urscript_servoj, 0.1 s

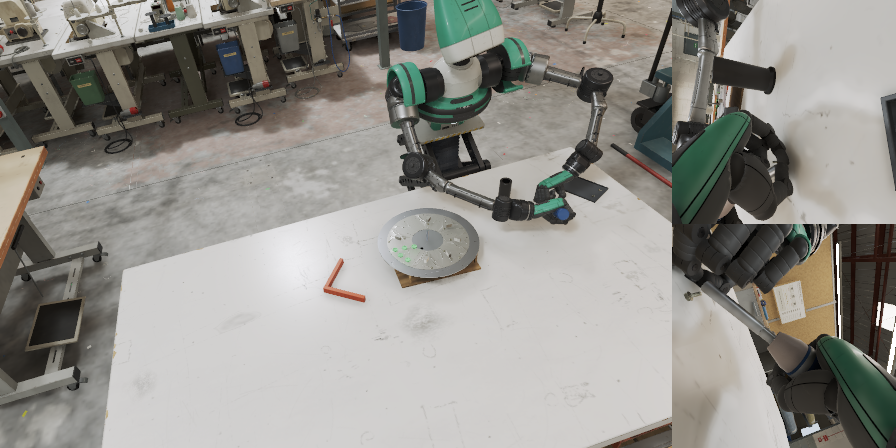R joints 64 9 -43 56 111 -40 -113, 703 86 47, 61 53 -59, -18 81 55, 0, tips 35 64 103, 20 37 69, 5 36 69, -9 32 64, -22 30 62. L joints 90 51 -90 93 120 -47 -105, 569 100 0, 47 -24 -85, 45 89 0, 0, tips 15 -40 105, 20 -49 107, 7 -45 63, -10 -43 56, -22 -42 51. Torso joints 149. Base. Camera 1561 -770 1064, -75 12 -66, 26 96 -13
servoj([1.1185, 0.1589, -0.7552, 0.9819, 1.9444, -0.7044, -1.9758]) # right
rq_move(255) # right
set_thumb([0.035, 0.064, 0.103]) # right
set_index([0.020, 0.037, 0.069]) # right
set_middle([0.005, 0.036, 0.069]) # right
set_ring([-0.009, 0.032, 0.064]) # right
set_little([-0.022, 0.030, 0.062]) # right
servoj([1.5685, 0.8955, -1.5722, 1.6250, 2.0937, -0.8131, -1.8278]) # left
rq_move(255) # left
set_thumb([0.015, -0.040, 0.105]) # left
set_index([0.020, -0.049, 0.107]) # left
set_middle([0.007, -0.045, 0.063]) # left
set_ring([-0.010, -0.043, 0.056]) # left
set_little([-0.022, -0.042, 0.051]) # left
set_torso([0.149])
set_base([0.000, 0.000, 0.0000])

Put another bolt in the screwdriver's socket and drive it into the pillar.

servoj([1.1154, 0.1602, -0.7599, 0.9875, 1.9398, -0.7006, -1.9684]) # right
set_thumb([0.034, 0.066, 0.102]) # right
set_index([0.021, 0.043, 0.056]) # right
set_middle([0.005, 0.043, 0.057]) # right
set_ring([-0.010, 0.041, 0.056]) # right
set_little([-0.022, 0.039, 0.050]) # right
servoj([1.5660, 0.8927, -1.5734, 1.6215, 2.0923, -0.8103, -1.8302]) # left
set_thumb([0.018, -0.045, 0.103]) # left
set_index([0.021, -0.045, 0.104]) # left
set_middle([0.007, -0.044, 0.063]) # left
set_little([-0.021, -0.041, 0.051]) # left
